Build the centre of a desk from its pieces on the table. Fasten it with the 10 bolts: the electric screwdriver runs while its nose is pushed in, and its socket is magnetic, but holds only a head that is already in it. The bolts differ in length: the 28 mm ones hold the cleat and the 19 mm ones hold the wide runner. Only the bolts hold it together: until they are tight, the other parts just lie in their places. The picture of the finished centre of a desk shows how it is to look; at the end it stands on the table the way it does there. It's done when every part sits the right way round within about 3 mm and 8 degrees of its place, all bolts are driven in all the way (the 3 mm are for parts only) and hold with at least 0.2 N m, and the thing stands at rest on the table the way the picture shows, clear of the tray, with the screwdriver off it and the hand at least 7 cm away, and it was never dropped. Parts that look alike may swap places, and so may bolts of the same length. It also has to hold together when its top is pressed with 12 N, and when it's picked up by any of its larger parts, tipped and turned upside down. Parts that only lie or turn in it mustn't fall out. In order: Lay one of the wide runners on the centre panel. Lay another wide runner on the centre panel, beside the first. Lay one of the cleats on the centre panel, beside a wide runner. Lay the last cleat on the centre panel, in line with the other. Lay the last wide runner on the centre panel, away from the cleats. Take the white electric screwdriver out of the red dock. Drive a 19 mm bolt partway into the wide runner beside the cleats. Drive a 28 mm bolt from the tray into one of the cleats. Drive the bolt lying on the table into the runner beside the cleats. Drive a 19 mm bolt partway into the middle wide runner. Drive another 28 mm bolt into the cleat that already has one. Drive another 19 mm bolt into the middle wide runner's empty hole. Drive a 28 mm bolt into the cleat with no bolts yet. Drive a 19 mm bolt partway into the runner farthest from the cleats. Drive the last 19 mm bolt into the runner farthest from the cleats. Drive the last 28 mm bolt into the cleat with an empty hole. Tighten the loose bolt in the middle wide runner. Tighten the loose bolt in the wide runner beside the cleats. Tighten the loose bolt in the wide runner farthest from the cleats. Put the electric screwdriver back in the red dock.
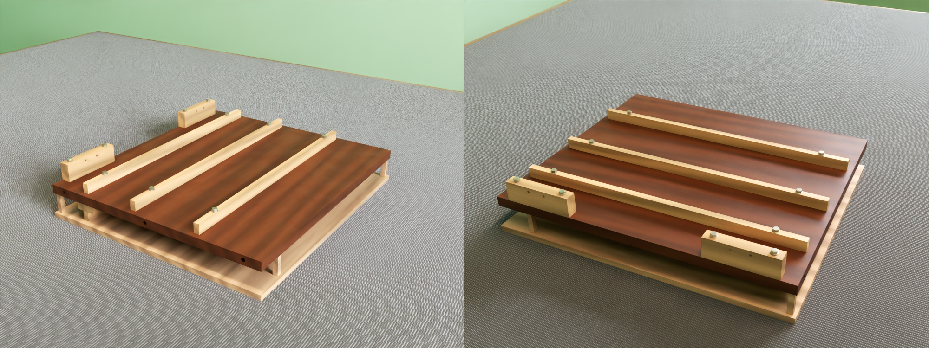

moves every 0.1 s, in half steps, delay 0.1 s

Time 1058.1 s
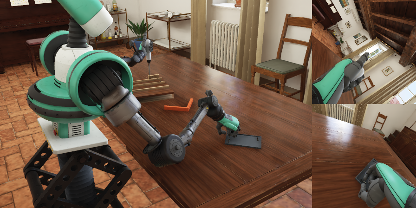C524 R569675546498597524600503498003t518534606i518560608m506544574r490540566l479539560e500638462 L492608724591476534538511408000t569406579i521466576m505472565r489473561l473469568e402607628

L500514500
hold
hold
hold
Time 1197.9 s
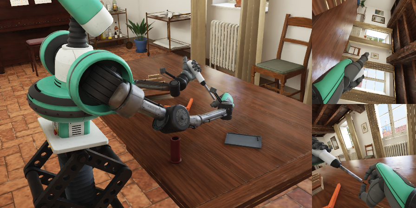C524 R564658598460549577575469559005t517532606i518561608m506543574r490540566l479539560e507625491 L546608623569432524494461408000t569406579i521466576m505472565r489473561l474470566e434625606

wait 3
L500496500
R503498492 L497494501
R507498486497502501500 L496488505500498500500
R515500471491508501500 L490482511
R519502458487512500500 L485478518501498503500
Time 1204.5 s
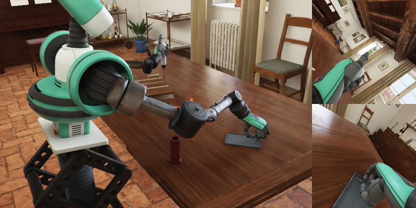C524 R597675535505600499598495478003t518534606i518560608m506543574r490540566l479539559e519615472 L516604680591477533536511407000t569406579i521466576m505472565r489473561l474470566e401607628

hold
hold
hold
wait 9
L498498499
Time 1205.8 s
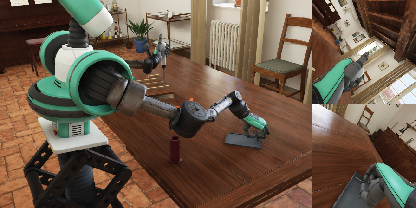C524 R597675535505600499598495478003t518534606i518560608m506543574r490540566l479539559e519615472 L516604680591477533536511407000t569406579i521466576m505472565r489473561l474470566e401607628

L497500501
L497504503
L498506506
L499506504
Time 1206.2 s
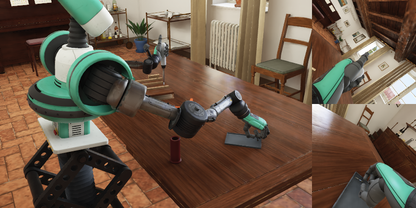C524 R597675535505600499598495478003t518534606i518560608m506543574r490540566l479539559e519615472 L515605680591477533536511407000t569406579i521466576m505472565r489473561l474470566e401607628

L499504502
L500502500
L498500499
hold
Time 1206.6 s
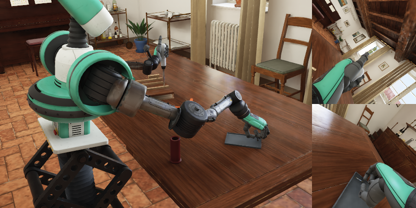C524 R597675535505600499598495478003t518534606i518560608m506543574r490540566l479539559e519615472 L515606681591477533536511407000t569406579i521466576m505472565r489473561l474470566e401607628

hold
hold
hold
hold
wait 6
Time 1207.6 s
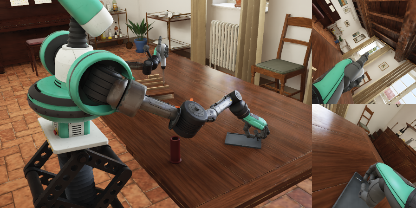C524 R597675535505600499598495478003t518534606i518560608m506543574r490540566l479539559e519615472 L515606681591477533536511407000t569406579i521466576m505472565r489473561l474470566e401607628

hold
hold
hold
hold
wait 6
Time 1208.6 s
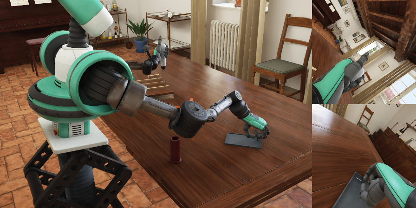C524 R597675535505600499598495478003t518534606i518560608m506543574r490540566l479539559e519615472 L515606681591477533536511407000t569406579i521466576m505472565r489473561l474470566e401607628

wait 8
L501496498
L501494498
hold
L499496496
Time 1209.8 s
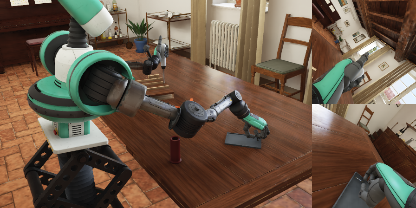C524 R597675535505600499598495478003t518534606i518560608m506543574r490540566l479539559e519615472 L515606681591477533536511407000t569406579i521466576m505472565r489473561l474470566e401607628

hold
hold
L500498500
hold
hold
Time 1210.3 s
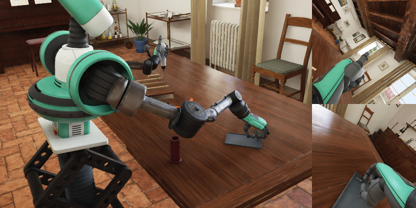C524 R597675535505600499598495478003t518534606i518560608m506543574r490540566l479539559e519615472 L515606680591477533536511407000t569406579i521466576m505472565r489473561l474470566e401607628

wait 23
L498500499
L499502497
L498504499
L498504499
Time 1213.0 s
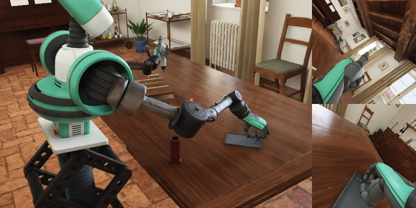C524 R597675535505600499598495478003t518534606i518560608m506543574r490540566l479539559e519615472 L515606680591477533536511407000t569406579i521466576m505472565r489473561l474470566e401607628

L498504499
L498506499
L499504497
L501500496
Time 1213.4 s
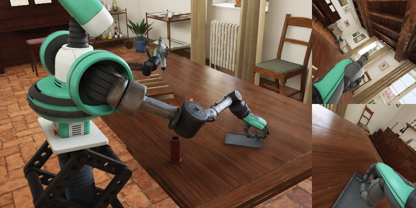C524 R597675535505600499598495478003t518534606i518560608m506543574r490540566l479539559e519615472 L515608680591477533536511407000t569406579i521466576m505472565r489473561l474470566e401608628

L501498496
L501500498
L500502500
hold
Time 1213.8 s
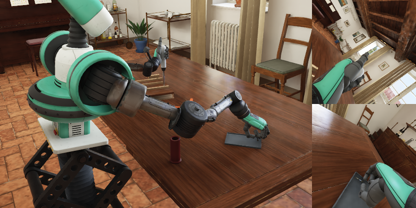C524 R597675535505600499598495478003t518534606i518560608m506543574r490540566l479539559e519615472 L515608680591477533536511407000t569406579i521466576m505472565r489473561l474470566e401608627

L500500500
L500500500
hold
L498500499
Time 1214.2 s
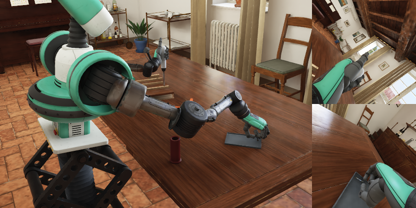C524 R597675535505600499598495478003t518534606i518560608m506543574r490540566l479539559e519615472 L515609680591477533536511407000t569406579i521466576m505472565r489473561l474470566e401608627

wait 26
L500496500
L501494498
L501492498
hold
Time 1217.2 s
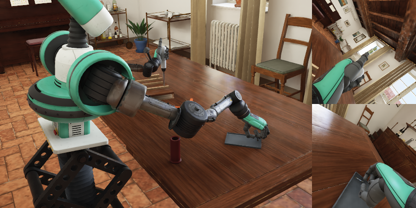C524 R597675535505600499598495478003t518534606i518560608m506543574r490540566l479539559e519615472 L515609680591477533536511407000t569406579i521466576m505472565r489473561l474470566e401608627

hold
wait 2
L500500500
hold
L499500497
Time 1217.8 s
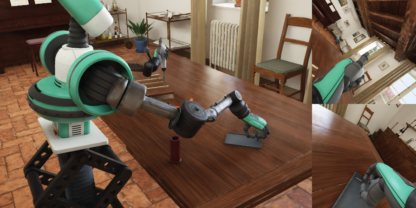C524 R597675535505600499598495478003t518534606i518560608m506543574r490540566l479539559e519615472 L515609680591477533536511407000t569406579i521466576m505472565r489473561l474470566e402608627

L499500497
hold
hold
hold
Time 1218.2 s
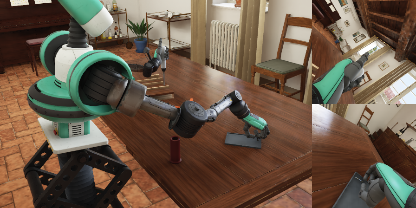C524 R597675535505600499598495478003t518534606i518560608m506543574r490540566l479539559e519615472 L515609680591477533536511407000t569406579i521466576m505472565r489473561l474470566e401609627

hold
hold
hold
hold
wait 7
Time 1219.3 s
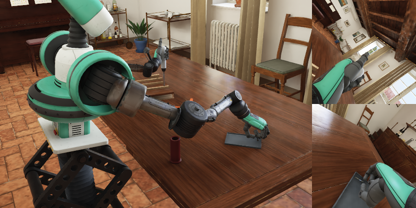C524 R597675535505600499598495478003t518534606i518560608m506543574r490540566l479539559e519615472 L515609680591477533536511407000t569406579i521466576m505472565r489473561l474470566e401609627

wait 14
L500494500
L500492500
hold
L500496500
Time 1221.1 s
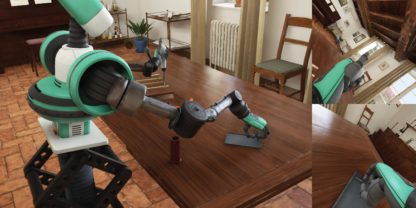C524 R597675535505600499598495478003t518534606i518560608m506543574r490540566l479539559e519615472 L515608680591477533536511407000t569406579i521466576m505472565r489473561l474470566e401608627

L500498500
L500500500
hold
L500500500
L500500500
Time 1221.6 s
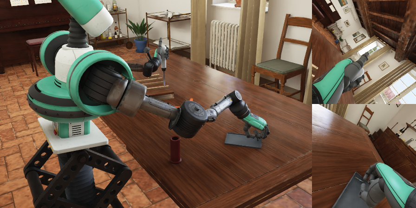C524 R597675535505600499598495478003t518534606i518560608m506543574r490540566l479539559e519615472 L516609680591477533536511407000t569406579i521466576m505472565r489473561l474470566e402609627

L500502500
hold
hold
hold
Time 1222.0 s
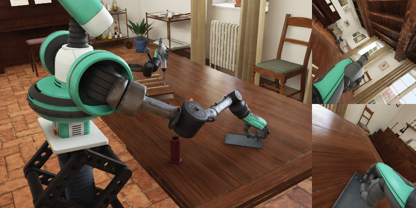C524 R597675534505600499598495478003t518534606i518560608m506543574r490540566l479539559e519615472 L516609680591477533536511407000t569406579i521466576m505472565r489473561l474470566e402609627

hold
hold
hold
hold
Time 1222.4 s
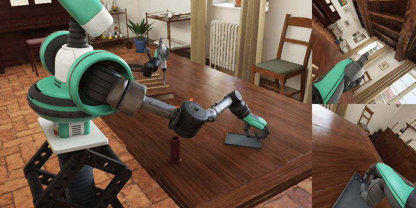C524 R597675534505600499598495478003t518534606i518560608m506543574r490540566l479539559e519615472 L516609680591477533536511407000t569406579i521466576m505472565r489473561l474470566e402609627

hold
hold
hold
hold
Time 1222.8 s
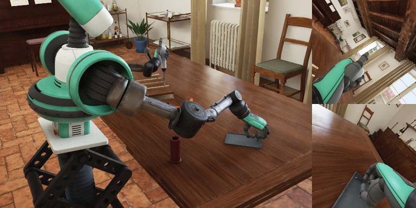C524 R597675534505600499598495478003t518534606i518560608m506543574r490540566l479539559e519615472 L516609680591477533536511407000t569406579i521466576m505472565r489473561l474470566e402609627

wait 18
L498496499
L496494499
hold
hold
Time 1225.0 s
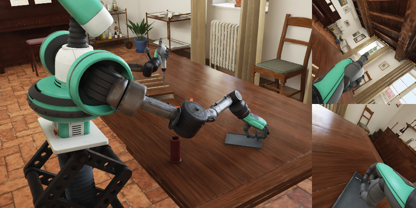C524 R597675535505600499598495478003t518534606i518560608m506543574r490540566l479539559e519615472 L515609680592477533536511407000t569406579i521466576m505472565r489473561l474470566e401609627

hold
hold
L500498500
L501500498
L501502498
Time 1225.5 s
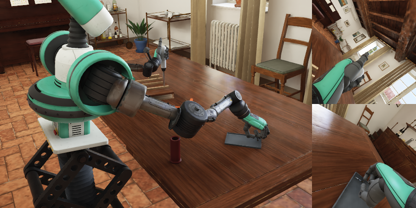C524 R597675535505600499598495478003t518534606i518560608m506543574r490540566l479539559e519615472 L515609680591477533536511407000t569406579i521466576m505472565r489473561l474470566e401609627

hold
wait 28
L501502498
L501506498
L500508500
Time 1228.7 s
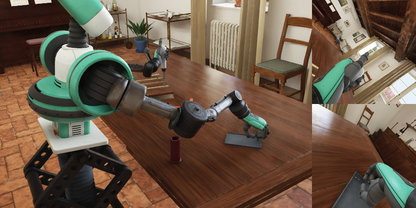C524 R597675534505600499598495478003t518534606i518560608m506543574r490540566l479539559e519615472 L516609680591477533536511407000t569406579i521466576m505472565r489473561l474470566e402609627

L500510500
L500510500
L498510499
L498510499
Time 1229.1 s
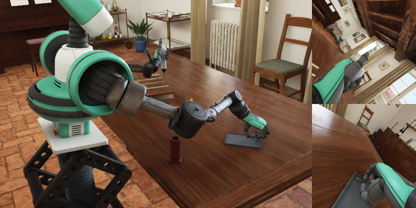C524 R597675534505600499598495478003t518534606i518560608m506543574r490540566l479539559e519615472 L516610680591477533536511408000t569406579i521466576m505472565r489473561l474470566e402609627

L498510499
L500512500
hold
hold
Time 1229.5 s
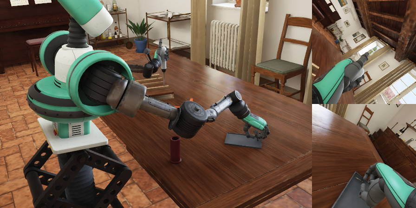C524 R597675534505600499598495478003t518534606i518560608m506543574r490540566l479539559e519615472 L516610680591477533536511408000t569406579i521466576m505472565r489473561l474470566e402609627

hold
hold
Le497542480
L498510499
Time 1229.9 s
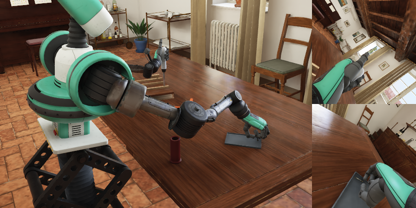C524 R597675534505600499598495478003t518534606i518560608m506543574r490540566l479539559e519615472 L516610680592477533536511407000t569406579i521466576m505472565r489473561l474470566e402609627

L496514501
hold
hold
hold
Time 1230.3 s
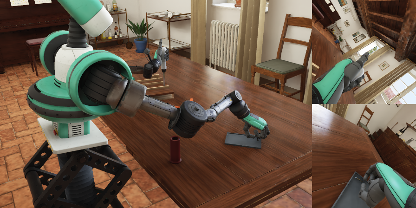C524 R597675534505600499598495478003t518534606i518560608m506543574r490540566l479539559e519615472 L516611680592477533536511407000t569406579i521466576m505472565r489473561l474470566e401614624

L500512500
hold
hold
L497512501
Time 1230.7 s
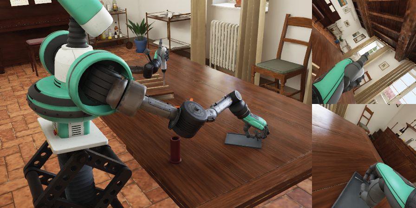C524 R597675534505600499598495478003t518534606i518560608m506543574r490540566l479539559e519615472 L516611680592477533536511408000t569406579i521466576m505472565r489473561l474470566e402614624

hold
hold
L500512500
hold
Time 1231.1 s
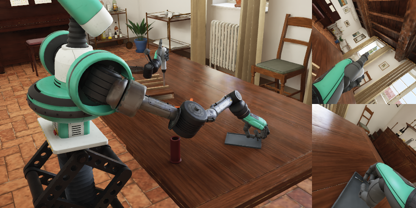C524 R597675534505600499598495478003t518534606i518560608m506543574r490540566l479539559e519615472 L516611680592477533536511407000t569406579i521466576m505472565r490473561l474470566e402614624

hold
L498514499
hold
hold
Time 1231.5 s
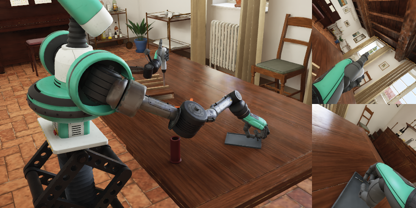C524 R597675534505600499598495478003t518534606i518560608m506543574r490540566l479539559e519615472 L516611680592477533536511408000t569406579i521466576m505472565r490473561l474470566e402615624

hold
hold
hold
hold
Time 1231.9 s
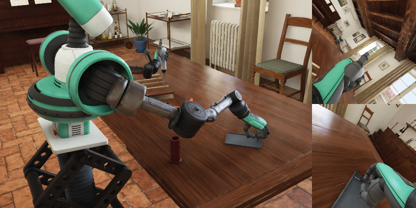C524 R597675534505600499598495478003t518534606i518560608m506543574r490540566l479539559e519615472 L516611680592477533536511408000t569406579i521466576m505472565r490473561l474470566e402615624

hold
hold
hold
L499514502
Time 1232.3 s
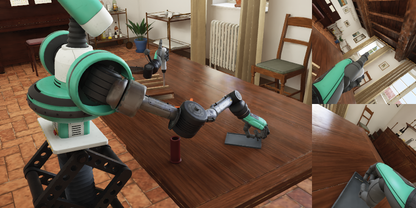C524 R597675534505600499598495478003t518534606i518560608m506543574r490540566l479539559e519615472 L516611680592477533536511408000t569406579i521466576m505472565r490473561l474470566e402615624

hold
hold
hold
hold
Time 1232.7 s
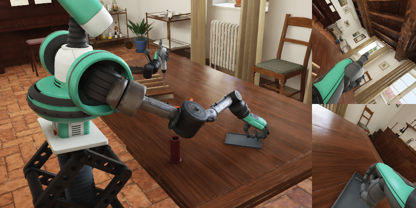C524 R597674534505600499598495478003t518534606i518560608m506543574r490540566l479539559e519615472 L516611680592477533536511408000t569406579i521466576m505472565r490473561l474470566e402615624

L498512499
hold
L498514499
hold
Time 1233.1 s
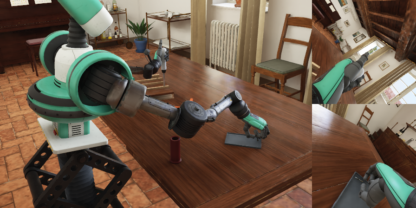C524 R597675534505600499598495478003t518534606i518560608m506543574r490540566l479539559e519615472 L516611680592477533536511408000t569406579i521466576m505472565r490473561l474470566e402615624

hold
hold
hold
hold
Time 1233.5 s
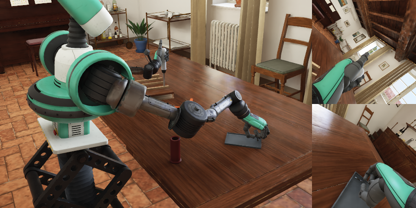C524 R597675534505600499598495478003t518534606i518560608m506543574r490540566l479539559e519615472 L516612680591477533536511408000t569406579i521466576m505472565r490473561l474470566e402615624

L500514500
hold
hold
hold
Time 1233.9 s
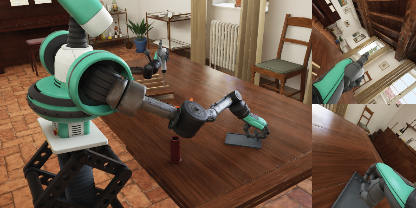C524 R597674534505600499598495478003t518534606i518560608m506543574r490540566l479539559e519615472 L516612680592477533536511408000t569406579i521466576m505472565r490473561l474470566e402615624

hold
hold
hold
L498514499
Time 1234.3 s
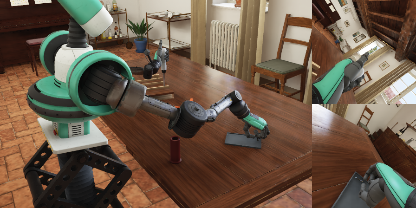C524 R597675534505600499598495478003t518534606i518560608m506543574r490540566l479539559e519615472 L516612680592477533536511408000t569406579i521466576m505472565r490473561l474470566e402615624

hold
hold
hold
hold
